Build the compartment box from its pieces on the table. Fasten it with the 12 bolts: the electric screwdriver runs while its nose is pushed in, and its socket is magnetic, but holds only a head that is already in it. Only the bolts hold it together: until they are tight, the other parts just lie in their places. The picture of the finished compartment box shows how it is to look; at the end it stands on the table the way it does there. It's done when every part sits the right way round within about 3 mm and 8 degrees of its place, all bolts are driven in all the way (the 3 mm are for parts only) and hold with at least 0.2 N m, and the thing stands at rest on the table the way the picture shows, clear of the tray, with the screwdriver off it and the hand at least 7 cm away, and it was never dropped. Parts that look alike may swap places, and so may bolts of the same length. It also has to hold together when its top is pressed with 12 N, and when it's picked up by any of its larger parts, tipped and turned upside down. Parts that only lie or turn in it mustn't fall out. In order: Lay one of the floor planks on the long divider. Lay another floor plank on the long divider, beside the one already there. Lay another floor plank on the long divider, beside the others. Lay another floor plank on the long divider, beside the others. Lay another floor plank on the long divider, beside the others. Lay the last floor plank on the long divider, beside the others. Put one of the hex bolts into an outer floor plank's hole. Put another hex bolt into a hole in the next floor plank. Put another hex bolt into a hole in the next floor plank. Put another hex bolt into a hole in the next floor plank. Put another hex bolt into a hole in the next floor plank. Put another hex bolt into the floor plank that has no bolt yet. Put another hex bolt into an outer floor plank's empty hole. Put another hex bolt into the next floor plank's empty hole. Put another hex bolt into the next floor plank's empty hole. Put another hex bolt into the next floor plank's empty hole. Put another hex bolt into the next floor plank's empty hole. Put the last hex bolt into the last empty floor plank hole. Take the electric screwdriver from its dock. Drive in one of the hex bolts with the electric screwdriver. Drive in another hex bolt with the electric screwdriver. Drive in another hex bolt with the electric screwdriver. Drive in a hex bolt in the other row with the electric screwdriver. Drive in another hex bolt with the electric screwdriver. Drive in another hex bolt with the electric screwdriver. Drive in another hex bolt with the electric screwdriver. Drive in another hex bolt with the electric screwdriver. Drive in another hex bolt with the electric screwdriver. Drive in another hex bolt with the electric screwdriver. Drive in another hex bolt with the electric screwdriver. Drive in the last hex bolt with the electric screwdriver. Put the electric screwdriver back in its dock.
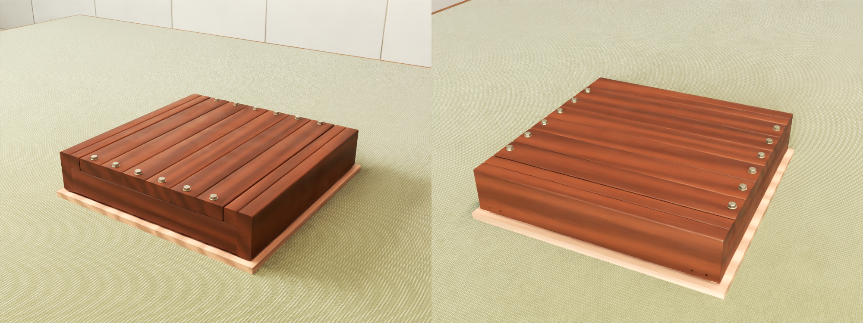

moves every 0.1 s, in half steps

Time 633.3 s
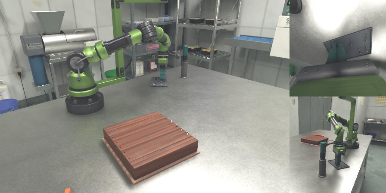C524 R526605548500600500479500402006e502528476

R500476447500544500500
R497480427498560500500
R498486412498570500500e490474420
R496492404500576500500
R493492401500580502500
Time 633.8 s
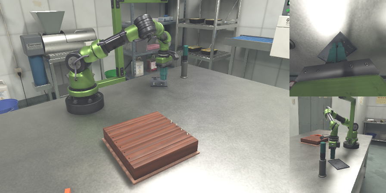C524 R526601528501600500431500427006e500521458

R491492401500580502500e473476418
R489492402499580502500
R488494404498580500500
R488492404498580500500e457478428
R486492403500580500500
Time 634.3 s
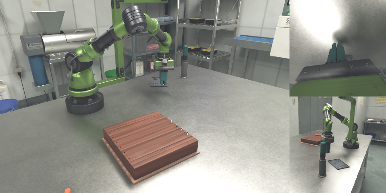C524 R523599502500600500400500493006e490514437

R484492403500580500500
R484492403499580502500e440478438
R482490404499580502500
R480490404500580500500
R478492407500580500500e429480453
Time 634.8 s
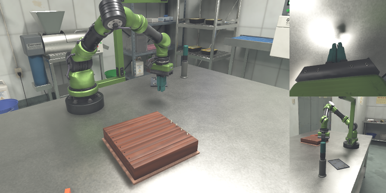C524 R518596476500600500421500562006e473507420

R478492407500580502500
R477492409499580502500e430484465
R477492409498580500500
R475494409498580500500
R477492409500580500500e430484483
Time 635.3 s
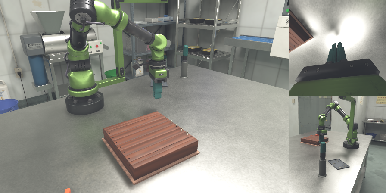C524 R512594452500600500484500599006e454503412

R475492411500580500500
R473490412500580500500
R470492415498580500500e440488498
R471492419498576500500
R473494426500568502500
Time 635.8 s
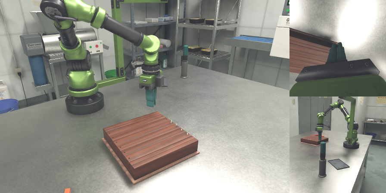C524 R505592429500600500555500584006e437500410

R480494439500556500500
R486496456500540500500
R490498476500524500500
R495500489
R500500498498502500500
